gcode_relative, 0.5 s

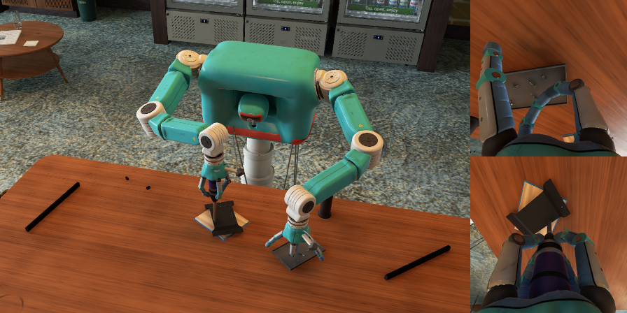R 484 -27 153, 0 0 -100, 62 -78 0, 27, tips 0 -18 123, 20 0 122, 0 22 122, -20 0 122. L 562 256 40, 0 0 -100, 100 -4 0, 0, tips 0 4 111, 86 0 117, 0 -5 111, -86 0 117. Base. Camera 1620 368 1156, -78 -23 -58, -28 96 1

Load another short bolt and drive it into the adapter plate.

T1 G91 G1 X0.0 Y0.0 Z0.0 A0.0 B0.0 C0.0 S12.3
T2 G91 G1 X0.8 Y5.5 Z-10.4 A0.0 B0.1 C-17.4 S6.6
T2 M100 (thumb) 0.0 15.1 7.0
T2 M100 (index) 11.0 0.0 -8.6
T2 M100 (middle) 0.0 -19.0 11.3
T2 M100 (ring) -10.4 0.0 -8.3
